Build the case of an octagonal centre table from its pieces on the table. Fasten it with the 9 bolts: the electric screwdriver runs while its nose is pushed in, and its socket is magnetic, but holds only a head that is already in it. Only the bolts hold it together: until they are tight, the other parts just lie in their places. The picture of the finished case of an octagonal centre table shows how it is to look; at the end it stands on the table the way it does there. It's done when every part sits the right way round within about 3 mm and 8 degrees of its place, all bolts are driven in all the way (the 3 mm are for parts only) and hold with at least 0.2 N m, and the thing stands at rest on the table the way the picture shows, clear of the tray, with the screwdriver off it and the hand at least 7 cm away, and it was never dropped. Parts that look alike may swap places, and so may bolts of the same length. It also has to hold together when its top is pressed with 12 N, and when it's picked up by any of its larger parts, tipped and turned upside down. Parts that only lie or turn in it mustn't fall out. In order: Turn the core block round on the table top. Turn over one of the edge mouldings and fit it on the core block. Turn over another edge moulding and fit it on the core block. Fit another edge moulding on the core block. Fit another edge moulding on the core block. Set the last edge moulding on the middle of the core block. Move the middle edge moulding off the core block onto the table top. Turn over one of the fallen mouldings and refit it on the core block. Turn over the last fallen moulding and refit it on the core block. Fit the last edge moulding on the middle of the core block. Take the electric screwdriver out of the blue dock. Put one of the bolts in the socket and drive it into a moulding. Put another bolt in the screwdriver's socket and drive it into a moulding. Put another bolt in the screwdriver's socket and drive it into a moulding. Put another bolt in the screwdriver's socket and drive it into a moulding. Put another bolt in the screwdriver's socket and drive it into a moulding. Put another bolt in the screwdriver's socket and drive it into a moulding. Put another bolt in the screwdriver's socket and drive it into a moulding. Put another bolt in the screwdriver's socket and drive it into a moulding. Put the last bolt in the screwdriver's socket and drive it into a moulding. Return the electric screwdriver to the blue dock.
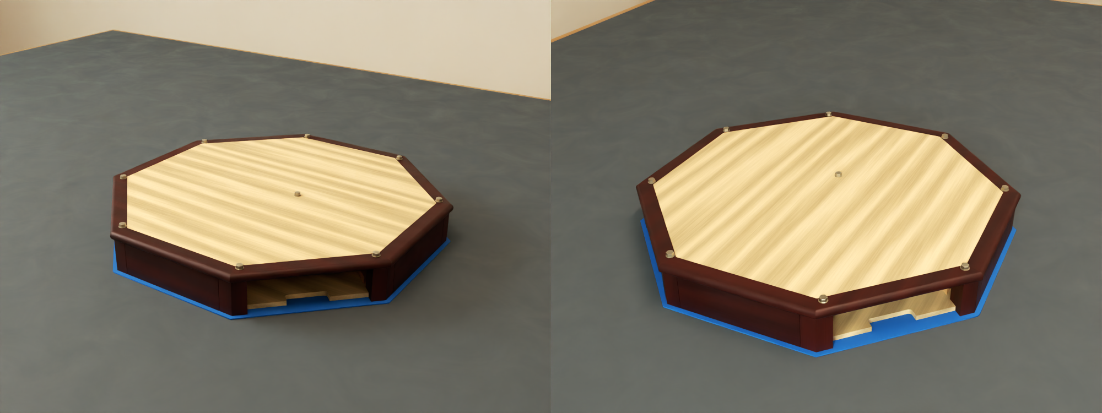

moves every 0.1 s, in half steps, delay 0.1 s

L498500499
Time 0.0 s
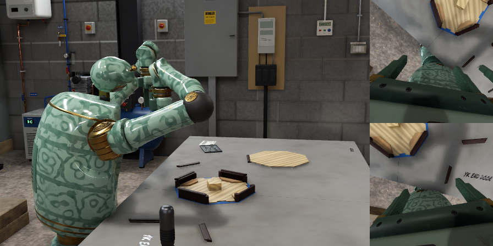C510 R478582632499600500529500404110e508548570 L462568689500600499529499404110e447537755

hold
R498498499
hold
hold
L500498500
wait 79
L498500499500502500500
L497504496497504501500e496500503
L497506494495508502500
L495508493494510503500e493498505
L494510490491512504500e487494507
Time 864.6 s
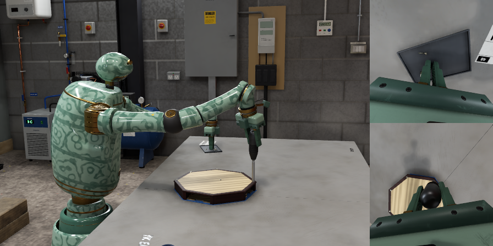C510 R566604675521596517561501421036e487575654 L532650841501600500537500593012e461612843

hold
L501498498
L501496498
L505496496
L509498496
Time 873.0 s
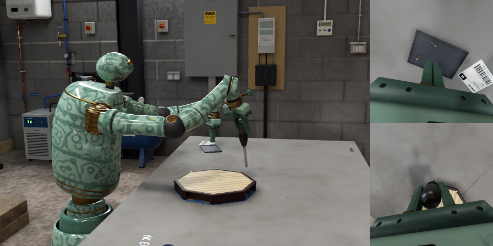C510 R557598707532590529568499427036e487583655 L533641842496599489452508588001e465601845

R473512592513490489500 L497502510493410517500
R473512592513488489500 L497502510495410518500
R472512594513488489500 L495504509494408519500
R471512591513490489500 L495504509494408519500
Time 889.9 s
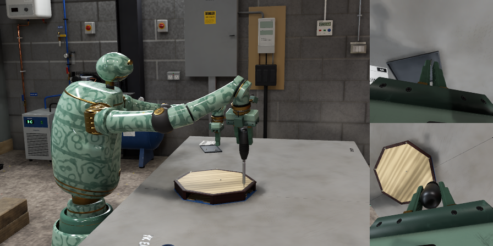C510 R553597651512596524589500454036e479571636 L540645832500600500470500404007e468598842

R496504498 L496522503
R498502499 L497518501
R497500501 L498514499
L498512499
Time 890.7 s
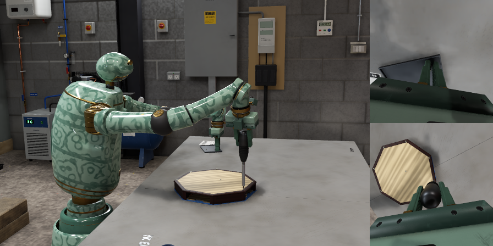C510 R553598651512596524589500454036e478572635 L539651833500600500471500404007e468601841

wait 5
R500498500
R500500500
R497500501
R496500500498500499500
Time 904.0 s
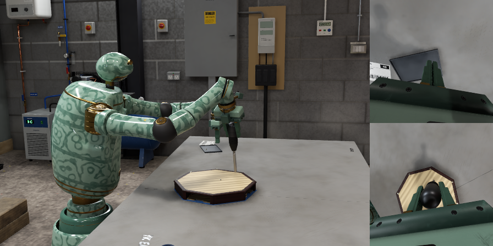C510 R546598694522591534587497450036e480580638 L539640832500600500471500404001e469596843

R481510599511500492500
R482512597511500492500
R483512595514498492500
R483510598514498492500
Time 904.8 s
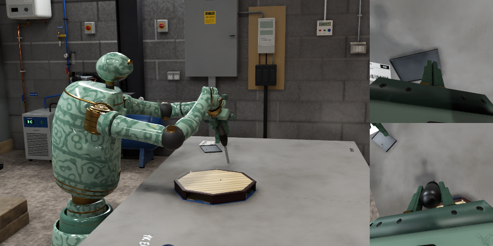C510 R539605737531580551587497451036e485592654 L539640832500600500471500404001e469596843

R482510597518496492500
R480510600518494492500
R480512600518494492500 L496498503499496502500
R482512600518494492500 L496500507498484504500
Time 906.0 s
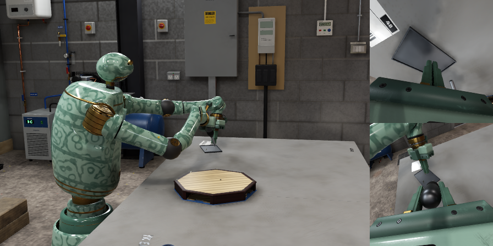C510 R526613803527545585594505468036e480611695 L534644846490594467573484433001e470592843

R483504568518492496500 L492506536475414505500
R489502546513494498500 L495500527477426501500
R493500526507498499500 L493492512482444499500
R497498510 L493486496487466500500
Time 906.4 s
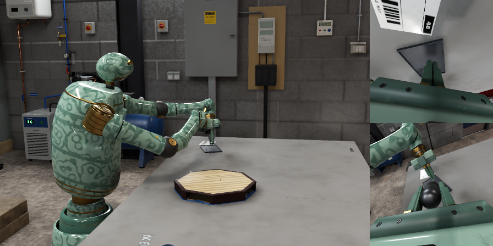C510 R524614814523536590596507472036e477612704 L533645852511587452597479485001e458596854

L493486487494482499500
L494490485498494499500
L496492491
R498496499503500499500
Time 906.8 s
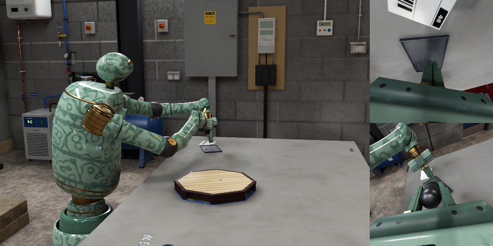C510 R524614815524536590596507472036e477612704 L532643849516585450597478494001e453597858

hold
hold
L498498499500500500500
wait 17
L499496497
L498496495
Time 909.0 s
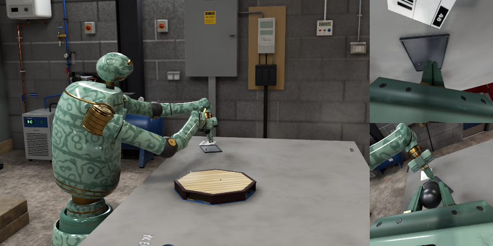C510 R524614815524536590596507472036e476612704 L532642849516585450597478493001e453597858

L497494494
L498492492
L497490489
L496490491
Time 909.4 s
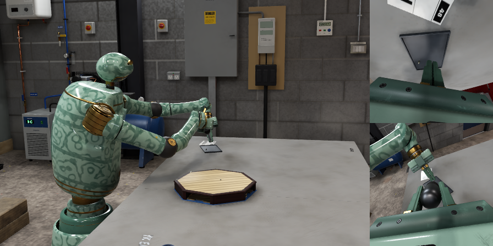C510 R524614815524536590596507472036e476612704 L531641847516585450597478493001e452597858

L495492493
L498494492
R500498500 L499492490
L498490487
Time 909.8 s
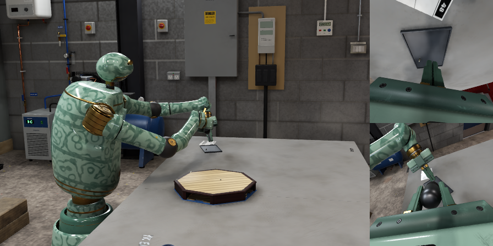C510 R524613814523536590596507473036e477612703 L531640846516586451597479494001e451597859

L496490486
L496490486
L498490487
hold
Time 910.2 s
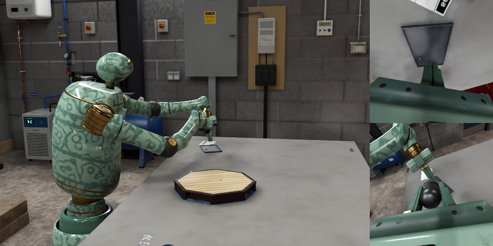C510 R524613814523536590596507473036e477612703 L531640845516586451598479494001e451597860

hold
hold
L498494495
L499496497
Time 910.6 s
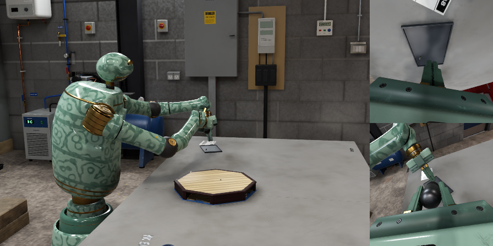C510 R524613814523536591596507473036e477612703 L531639845516586451597479494002e451596860

L500498500
L503500499
L503498499
R499500502
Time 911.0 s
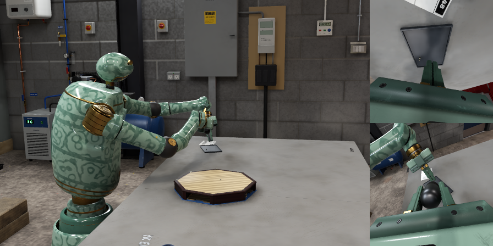C510 R524614814523536590596507472036e477612703 L531640846515585450597479493001e452597859

hold
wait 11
L499498497498500499514
L499498497498500499513
hold
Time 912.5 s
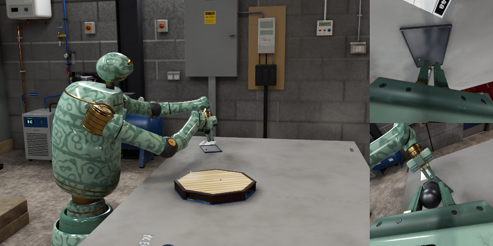C510 R524614815524536590596507472036e476612704 L531640846516585450597478494014e451597859

hold
hold
L498494504
R499496497 L495488509
R499490490 L494480515502506501500
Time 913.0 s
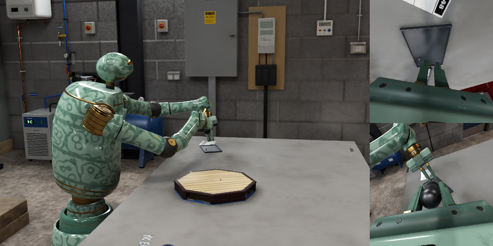C510 R524614815524536590596507472036e476612704 L531639847516585450597478494014e451596859

R499482481 L492474519504516502500
R499468463 L489478512506536501500
R500454450 L486484504509554500500
R500444436500498500500 L484492491513572498500
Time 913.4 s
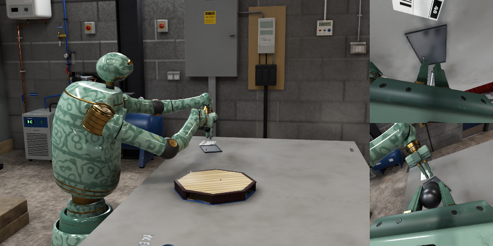C510 R524608807524536590596507472036e479612697 L529635849503587451593479468014e458592855

R498442428 L483498486515586497500
R496450418494500499500 L484500487516592495500
R498464412488502498500 L487498486515594492500
R496478407482502499500 L489500487515594490500
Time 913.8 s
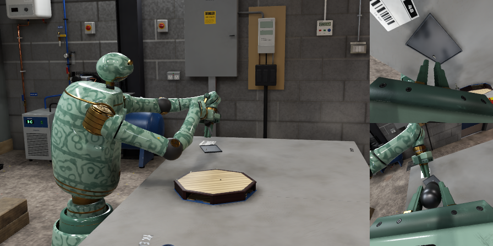C510 R524598790524541588596505472036e483608683 L526635847479592468551482416014e467589847

R498488399478502499500 L490500490513594489500e501496498
R499494397473502499500 L491500488509592487500
R499494397471502498500 L493500487506592485496e485502515
R500496400473502499500 L496502486503592486500
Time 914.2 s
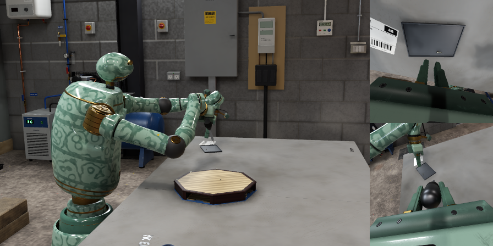C510 R524597768526557578595499470036e486601666 L524636844475597493482488402011e466590848

R501500398472502501500 L496500486501592485500e481510519
R499500397474504502500 L498500483497592485500
R497496396476506503500 L498500483494592485500
R497494396476506503500 L499500481492592486500
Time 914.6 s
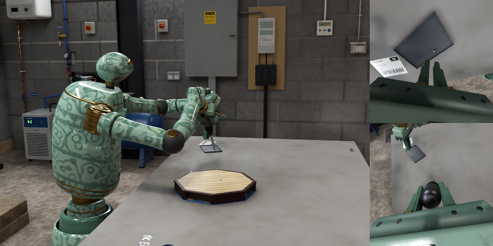C510 R524597746527571565594494468036e484592651 L524636841487599506422494438010e461594852

R498494394478506504500 L498502478491592488500
R500494395478506504500e478468445 L498506478489586492500
R502492396478506504500 L497510480488574493500
R501490398479506505500 L498518487491554495500e490538493
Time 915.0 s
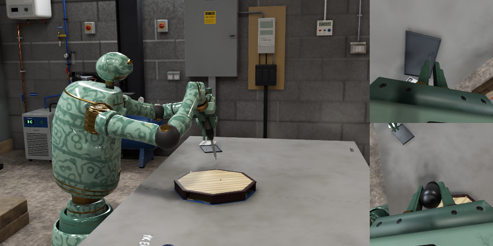C510 R524596723527582551593491465036e479585638 L524637836498600502400498497010e457601852

R499490397483506507500 L498524492495536497500
R499490397485506508500 L498522495498518499500
R496490398485506508500 L499514497
R496490398485506508500
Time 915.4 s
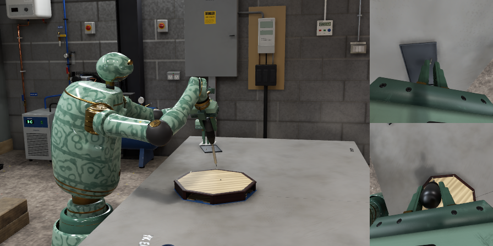C510 R524594701525589539592491462036e473579627 L524642835500600500401500515010e456607851

R498490399486508508500 L497500501
R498492399488508509500
R496494398489506508500
R494494397492504507500
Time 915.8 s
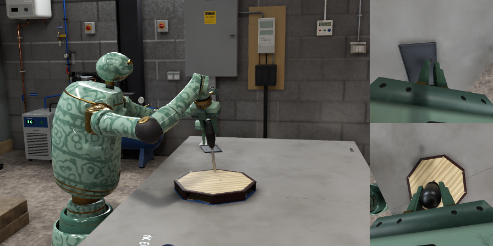C510 R523593679521593530591493458036e465575619 L524642835500600501401500514010e456607851

R494494397493504508500
R496494398495504509500
R497494401497504510500
R498498408496504507500
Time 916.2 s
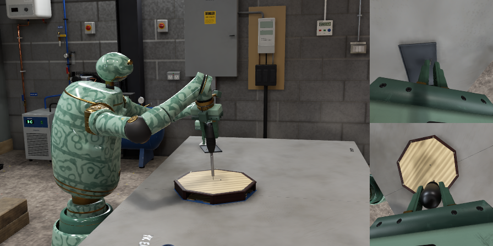C510 R523592658515595527590498456036e457573613 L524642835500600501401500514010e456607851

R497502417497504505500
R498508437497504505500
R500514459498502504500
R500514479
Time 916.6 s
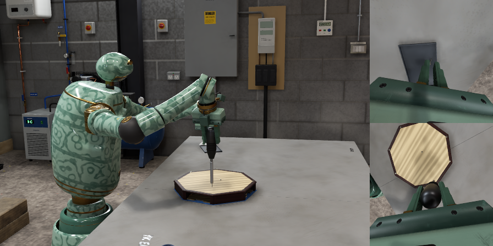C510 R523595644512596525589501454036e454574610 L524642835500600501401500514010e456607851

R498510492
hold
hold
hold
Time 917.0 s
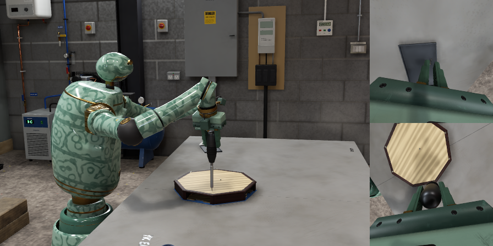C510 R523596643512596525589501454036e453574610 L524642835500600501401500514010e456607851

hold
hold
hold
R499498502499500502500
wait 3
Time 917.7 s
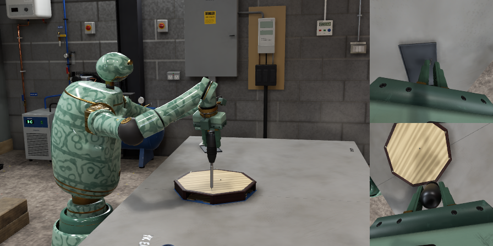C510 R523596643511596524589501454036e454574610 L524642835500600501401500514010e456607851

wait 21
R497500496 L500502504
R497504494 L500508509
R496506495 L501512512
R496504498 L500516516
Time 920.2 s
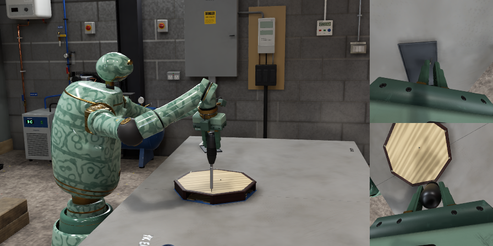C510 R522598642511596524589501454036e453575610 L524644837500600500401500514010e456608851

R498500499 L501518519
L502518517
L501516512
L499512506
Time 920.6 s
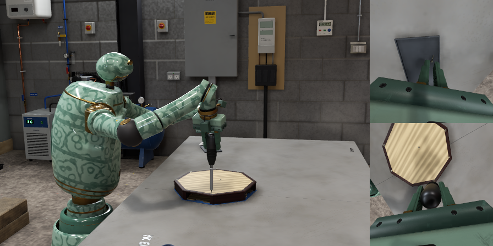C510 R522598642511596524589501454036e453575610 L524648840499600500401499514010e455610850

L498510504
L499510502
L500508500
L498504499
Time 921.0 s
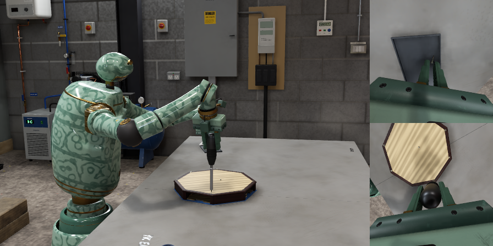C510 R522598642511596524589501454036e453575610 L525651841500600501401500514010e455611849

hold
hold
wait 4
R498500499
hold
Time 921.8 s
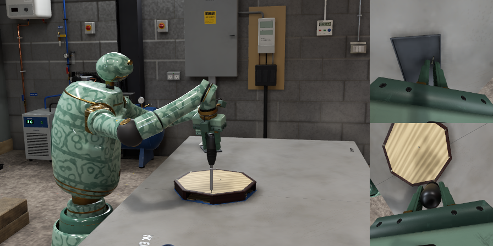C510 R522599642511596524589501454036e453575610 L524651840500600501401500514010e455611850

R497500501
R497500501
R498504499
R500504500
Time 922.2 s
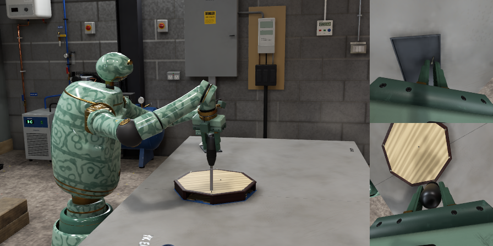C510 R522599642512596524589501454036e452575610 L524651841500600501401500514010e455611850

R498498499500500500500
R498498499
R498500499
hold
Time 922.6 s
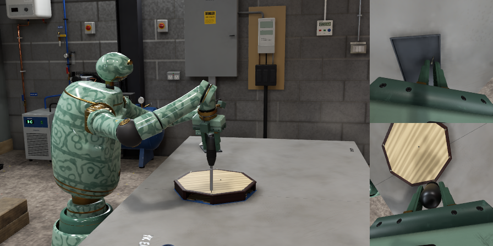C510 R522599642512596524589501454036e452575609 L524651841500600501401500514010e455611850

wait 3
R498500499
R498498499
R498494499
R500494500
R501494503
hold
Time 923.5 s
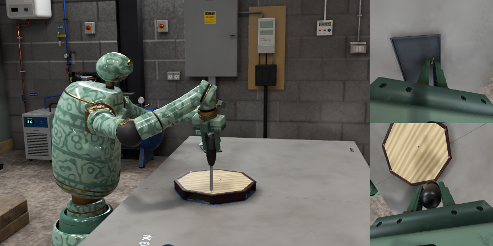C510 R522599642511596524589501454036e453575610 L524651840500600501401500514010e455611850

hold
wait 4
R498498499
R498500499
R498500499
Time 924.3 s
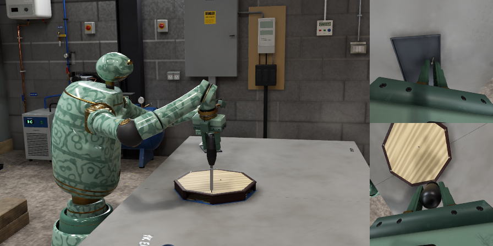C510 R522599642511596524589501454036e452575610 L524651840500600501401500514010e455611850

R497500501
R500502500
R500504500
R504506502
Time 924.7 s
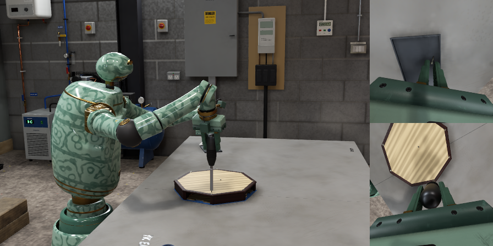C510 R522599642512596524589501454036e452575610 L524651841500600501401500514010e455611850

R498498499
hold
hold
hold
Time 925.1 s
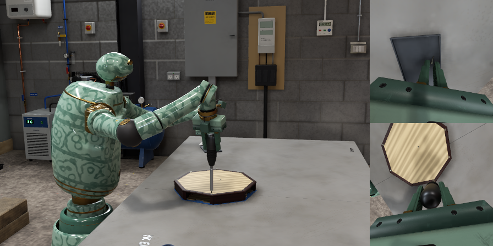C510 R522599641512596524589501454036e452575610 L524651841500600501401500514010e455611850

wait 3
R497500501
R497498501
R499494502
R501488503
R502484505
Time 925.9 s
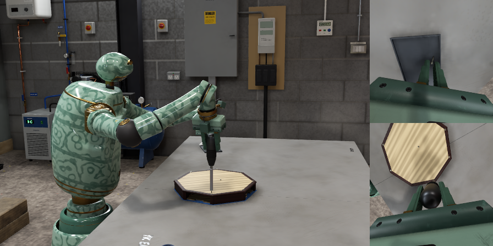C510 R522599642511596524589501454036e453575610 L524651840500600501401500514010e455611850

R502484505
R501488503
R499492502
hold
